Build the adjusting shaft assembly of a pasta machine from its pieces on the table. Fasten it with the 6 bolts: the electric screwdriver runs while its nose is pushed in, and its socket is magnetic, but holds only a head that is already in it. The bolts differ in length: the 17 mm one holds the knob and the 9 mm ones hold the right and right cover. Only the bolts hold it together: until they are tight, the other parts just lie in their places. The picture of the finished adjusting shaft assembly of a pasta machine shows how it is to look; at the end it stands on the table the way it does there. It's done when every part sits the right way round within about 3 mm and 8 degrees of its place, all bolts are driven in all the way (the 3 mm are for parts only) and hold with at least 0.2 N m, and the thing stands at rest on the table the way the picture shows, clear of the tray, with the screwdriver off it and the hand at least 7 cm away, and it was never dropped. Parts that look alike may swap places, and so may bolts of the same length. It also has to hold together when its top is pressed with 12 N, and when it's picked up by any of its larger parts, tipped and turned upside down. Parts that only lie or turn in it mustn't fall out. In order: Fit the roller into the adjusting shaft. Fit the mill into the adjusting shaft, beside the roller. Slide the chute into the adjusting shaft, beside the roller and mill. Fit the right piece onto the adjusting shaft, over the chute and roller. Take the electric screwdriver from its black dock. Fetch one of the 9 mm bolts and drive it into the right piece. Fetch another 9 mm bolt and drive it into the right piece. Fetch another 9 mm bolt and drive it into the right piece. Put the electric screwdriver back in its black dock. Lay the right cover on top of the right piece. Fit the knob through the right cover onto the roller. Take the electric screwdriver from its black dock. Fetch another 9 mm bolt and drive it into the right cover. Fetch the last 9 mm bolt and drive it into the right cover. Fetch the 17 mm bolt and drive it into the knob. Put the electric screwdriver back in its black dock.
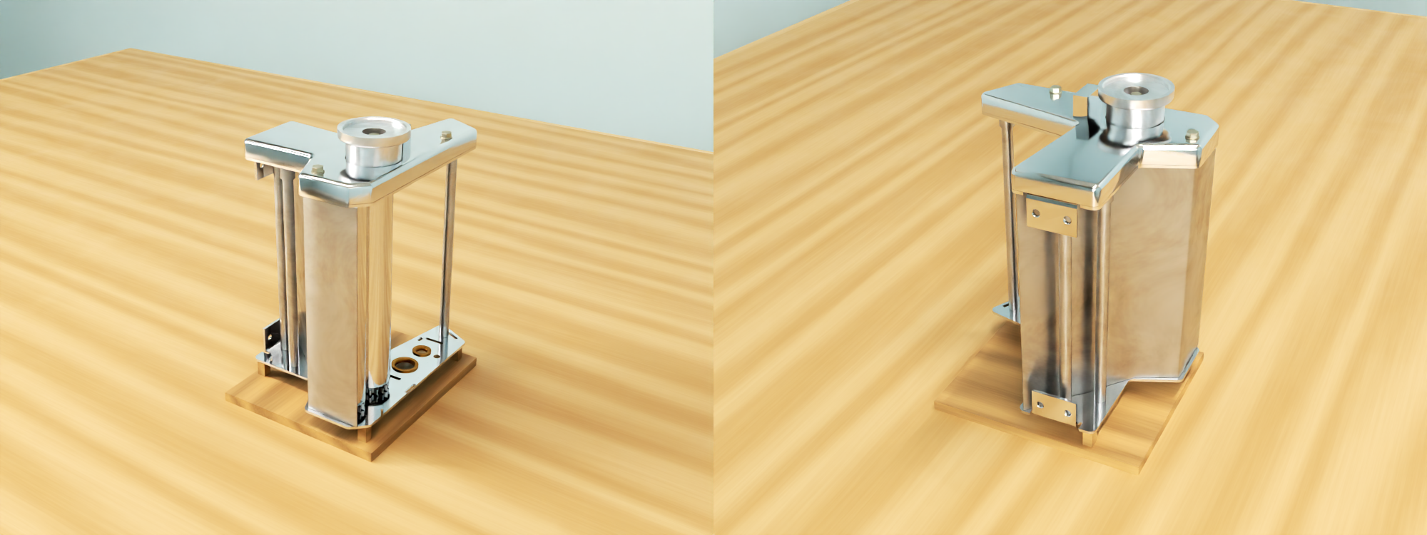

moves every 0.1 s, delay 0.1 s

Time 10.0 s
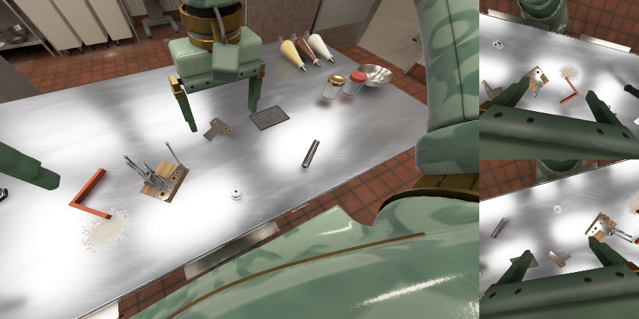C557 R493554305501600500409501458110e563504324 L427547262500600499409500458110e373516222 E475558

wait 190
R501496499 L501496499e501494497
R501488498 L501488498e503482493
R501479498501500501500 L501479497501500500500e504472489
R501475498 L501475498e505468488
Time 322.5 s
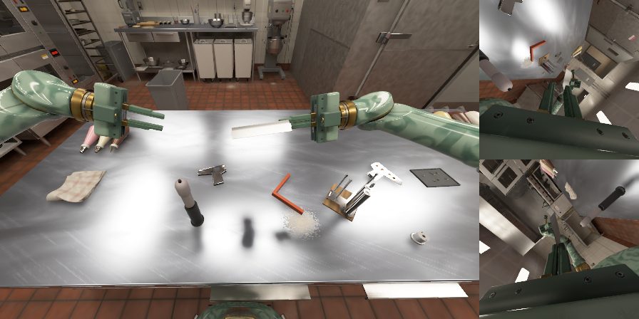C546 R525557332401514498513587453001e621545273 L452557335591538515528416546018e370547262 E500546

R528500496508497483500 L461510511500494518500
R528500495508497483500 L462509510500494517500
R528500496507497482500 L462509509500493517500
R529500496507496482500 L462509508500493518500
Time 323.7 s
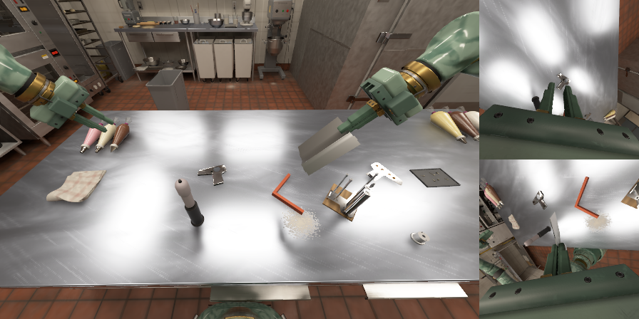C546 R564559326442581499581558488001e627525263 L403569348535587534563451561018e369537260 E500546

R531499493504493482500
R531498495503492482500
R531498495503492482500
R531498494502492482500
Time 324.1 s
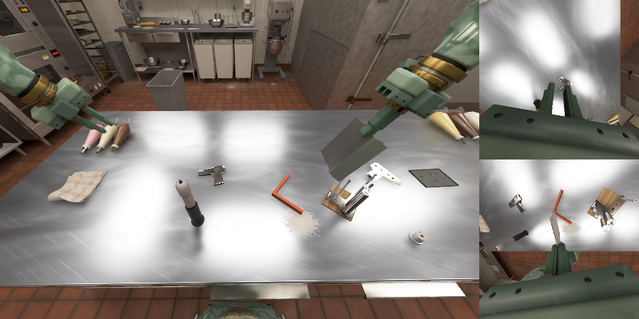C546 R577560324465594499594535500001e628521261 L402570349532588534564453561018e369537261 E500546

R532498494502492482500
R531500494501492482500 L500499499
R525512496501494485500
R517524498500495490500
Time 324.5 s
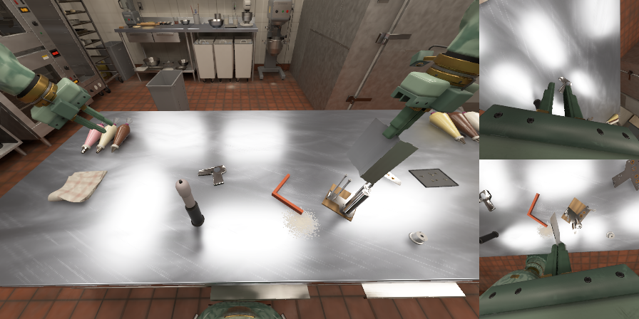C546 R589559322487599500599513510001e628517258 L402570349533588534564453561018e369537261 E500546

R509531499500497495500
R504529499500499498500
R501518499
hold
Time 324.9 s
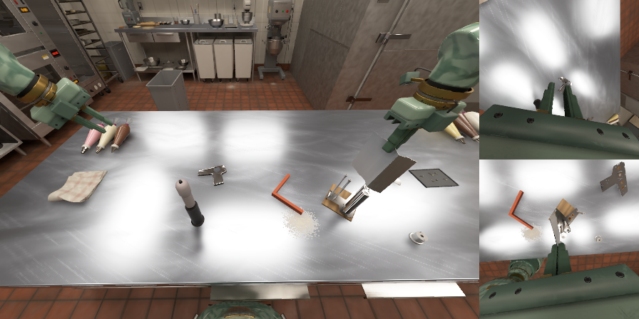C546 R595571322500600500599500515001e629521258 L402569349532588534564453561018e369537261 E500546

R499499499
hold
hold
hold
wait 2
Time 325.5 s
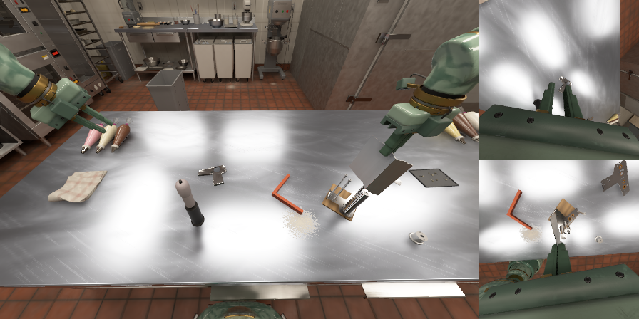C546 R595572321500600500599500515001e629522258 L402569349533588534564453561018e369537261 E500546

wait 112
R500500499
R501506498501501501500
R502513497503501502500
R502520497
R500524498
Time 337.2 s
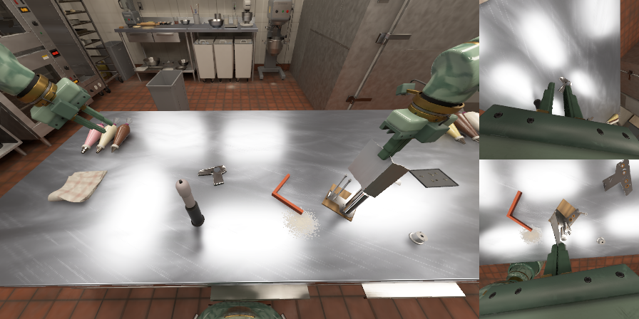C546 R596576321498600502599501515001e630524256 L402569349533588534564453561018e369537261 E500546

R499527499
R500527500
R501528499
R501528499
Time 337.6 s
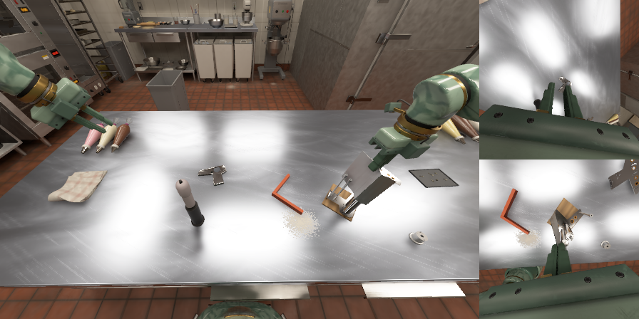C546 R596588321498600502599501515001e631528256 L402569349533588534564453561018e369537261 E500546

R500528499
R500528499
R500528499
R500526500
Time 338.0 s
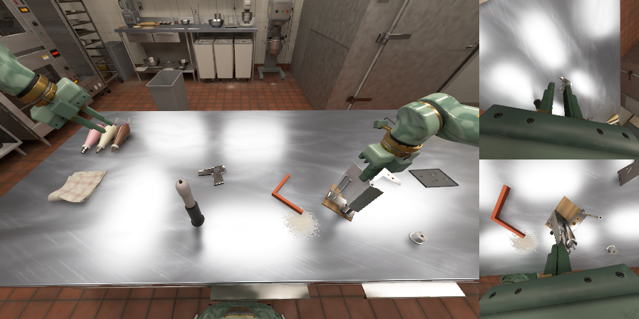C546 R596599321498600502599501515001e631532257 L402569349533588534564453561018e369537261 E500546

R499521501
R499514501
R499506501
hold
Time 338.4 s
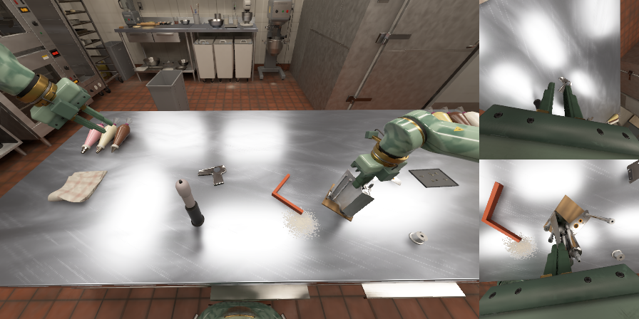C546 R596609321498600502599501515001e631535259 L402569349532588534564453561018e369537261 E500546

hold
R500499499
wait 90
R500500500
R499502501
R499502501
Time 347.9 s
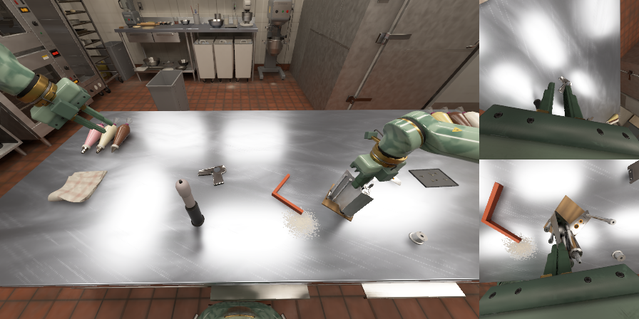C546 R596609321498600502599501515001e631536259 L402569349533588534564453561018e369537261 E500546

R499502500
R499501499
R499500498
R499500498
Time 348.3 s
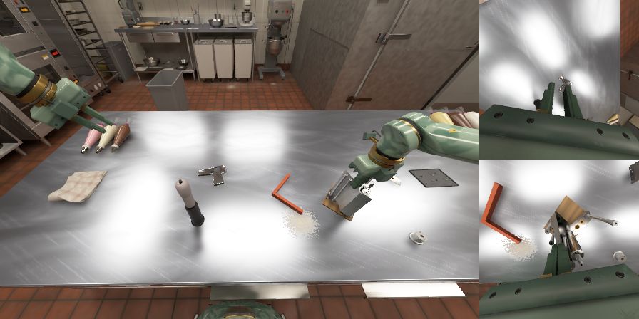C546 R595610322498600502599501515001e630536260 L402569349533588534564453561018e369537261 E500546

hold
R501500499
R503500500
hold
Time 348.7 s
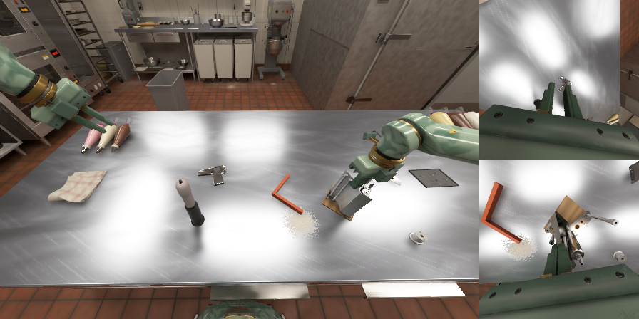C546 R595610321498600503599501515001e631536259 L402569349533588534564453561018e369537261 E500546

hold
R499500499
R498499497
hold
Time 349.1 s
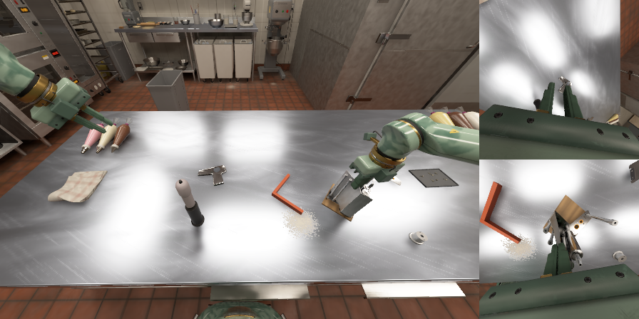C546 R595611321498600502599501515001e631536259 L402569349533588534564453561018e369537261 E500546

hold
R501499499
R502500500
R502500500
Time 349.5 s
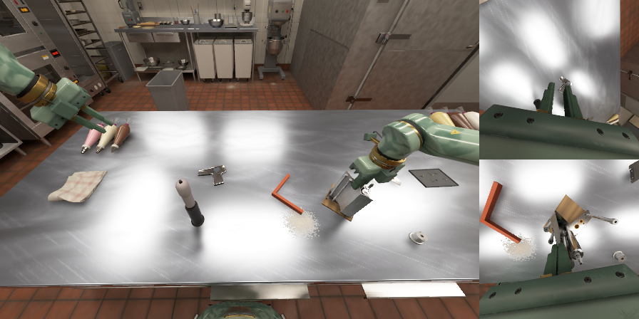C546 R596610321498600503599501515001e631536259 L402569349533588534564453561018e369537261 E500546

hold
R500500500
R499500500
R498500500500499499500
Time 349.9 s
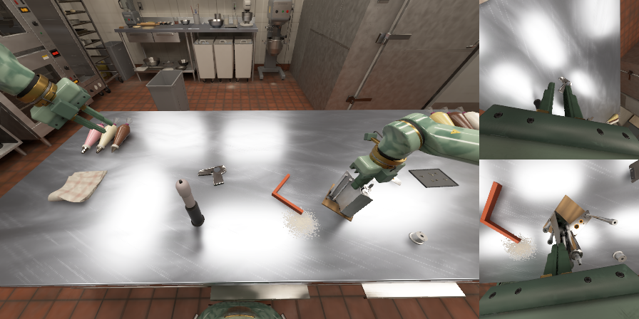C546 R596610321498600502599502515001e631536259 L402569349533588534564453561018e369537261 E500546

R497501500499498499500e497496505
R497501501499499499500
R498501501499499499500
hold
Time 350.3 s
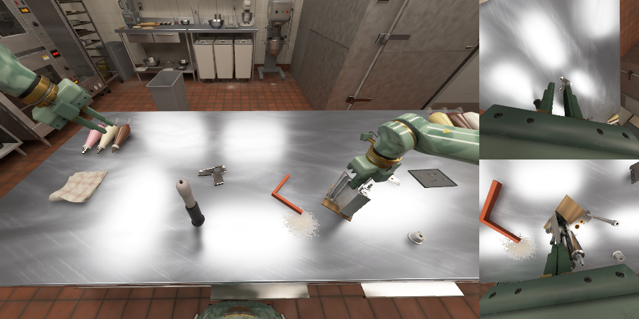C546 R595611322500600501599500516001e630536261 L402570349533588534564453561018e369537261 E500546

R500502500499500500500
R501502500500502500500
R502502500500503501500
R502502500500503501500
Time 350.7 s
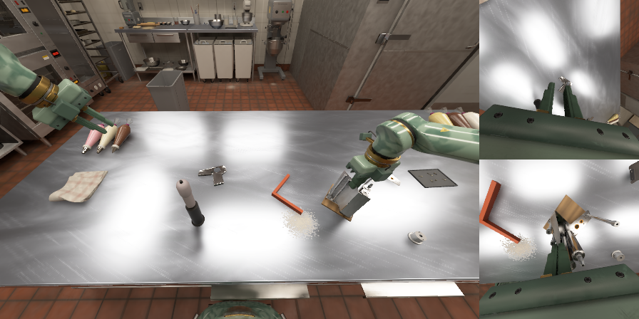C546 R595611322501600501599499515001e629535262 L402570349533588534564453561018e369537261 E500546

hold
R500501500500499500500
R499501500500498500500
R499501500500498500500
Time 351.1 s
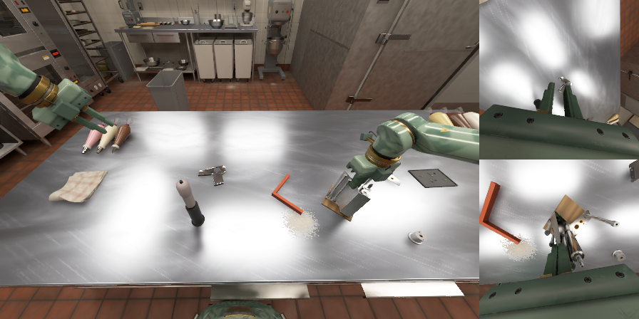C546 R595612322500600500599500514001e629536262 L402570349533588534564453561018e369537261 E500546

hold
R500501500500500501500
R501501500499501501500
hold
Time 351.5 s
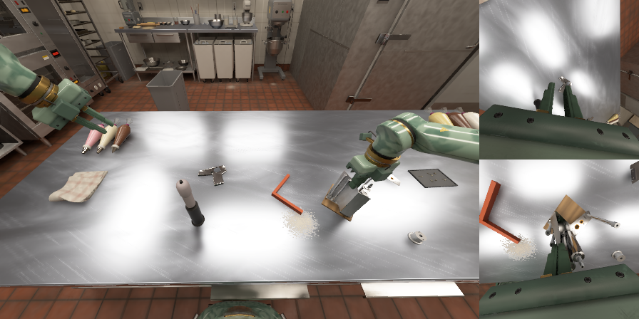C546 R595612323500600500599500515001e629536262 L402570349533588534564453561018e369537261 E500546

hold
hold
hold
hold
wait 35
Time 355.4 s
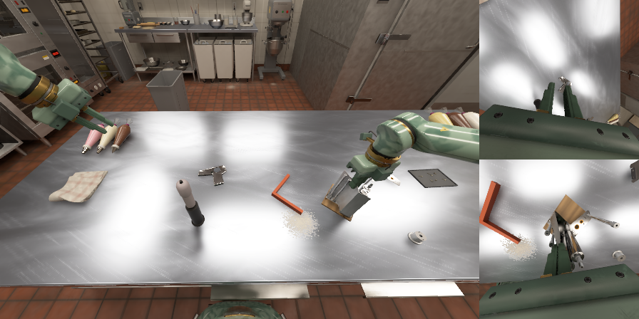C546 R595612323499600500599501515001e629536262 L402570349533588534564453561018e369537261 E500546

hold
hold
hold
hold
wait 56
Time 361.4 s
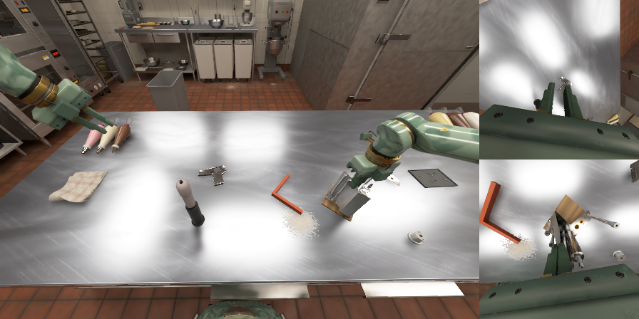C546 R595612323499600500599501515001e629536262 L402570349533588534564453561018e369537261 E500546

R500500499
R500500499500500500514
R500500499500500500508
hold
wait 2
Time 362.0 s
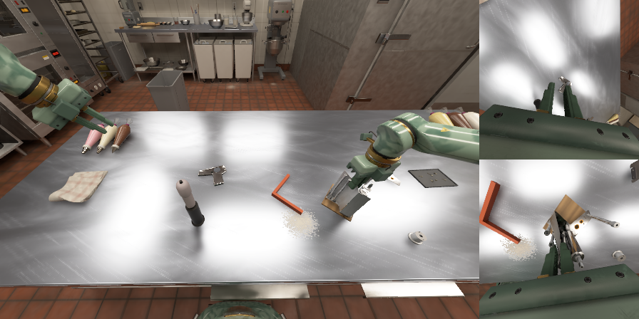C546 R595612322499600500599501515007e629536262 L402570349533588534564453561018e369537261 E500546

R500493500
R500484500
R500475500
R501470500
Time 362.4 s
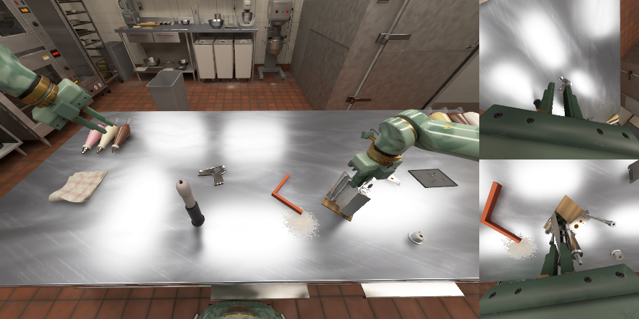C546 R595609322499600500599501515007e629535261 L402570349533588534564453561018e369537261 E500546

R501463500
R500457500
R500454500
R500453499
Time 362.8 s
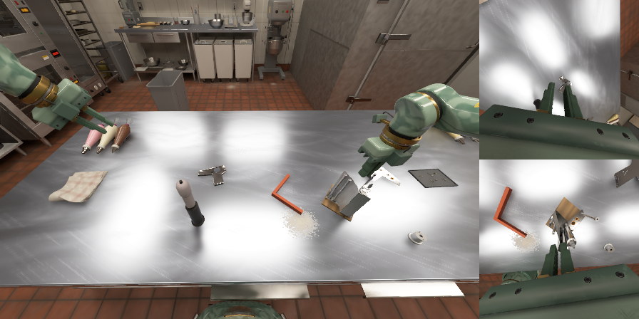C546 R595594323499600500599501515007e630530259 L402570349533588534564453561018e369537261 E500546

R499458499
R499466499e496484500
R500479500
R500491500
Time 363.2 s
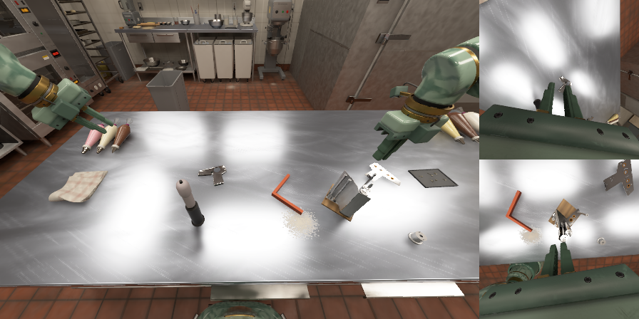C546 R595575322499600500599501515007e629523258 L402569349533588534564453561018e369537261 E500546

hold
hold
hold
hold
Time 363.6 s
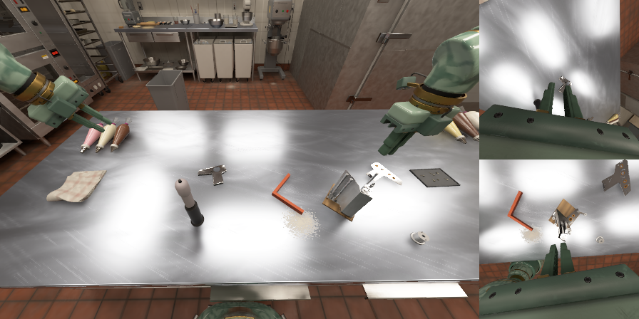C546 R595572322499600500599501515007e629521258 L402568349532588534564453561018e369537261 E500546

hold
hold
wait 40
R501502499
R502511496
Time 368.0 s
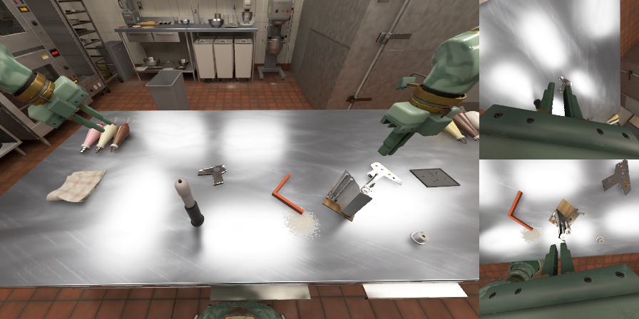C546 R595572322499600500599501515007e629521258 L402568349533588534564453561018e369537260 E500546

R503522493500500500503
R503529491500500500503
R504532490500500500490
R504532489
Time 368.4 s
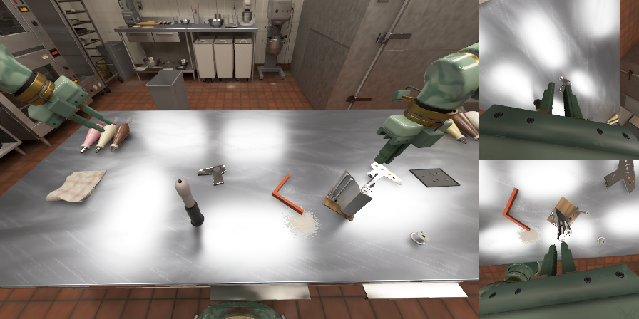C546 R596579320500600500599501515010e631525256 L402568349533588534564453561018e369537260 E500546

R504532489
R503532490
R503529492
R502523495
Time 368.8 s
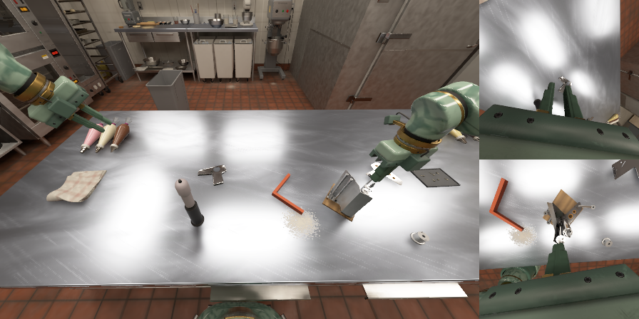C546 R598594315500600499599500515000e633530253 L402568349533588534564453561018e369537260 E500546

R501517498
R500514499
R500512500
R501508499
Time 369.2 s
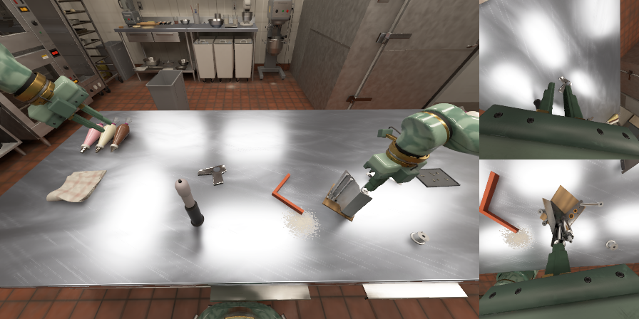C546 R598603314500600499599501515000e633533253 L402568349533588534564453561018e369537260 E500546

R501504499
hold
hold
R501501499
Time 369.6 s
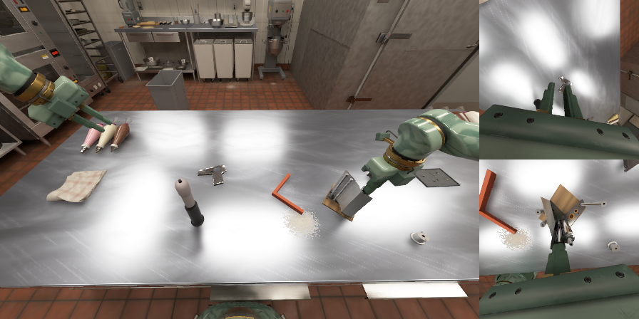C546 R598605314500600500599501515000e633534253 L402568349533588534564453561018e369537261 E500546

R501501498
R501501497
hold
R501501498
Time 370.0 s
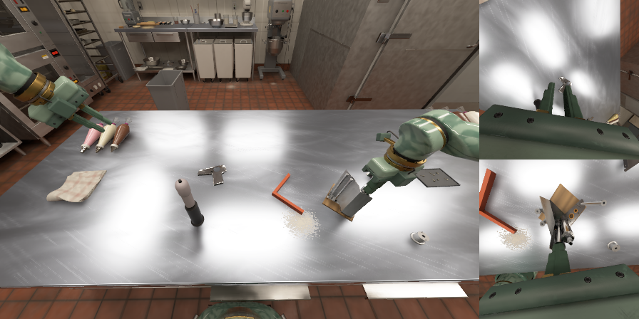C546 R599605314500600500599501515000e634534252 L402568349533588534564453561018e369537261 E500546

R502499499
R501493499
R500486499
R500482499
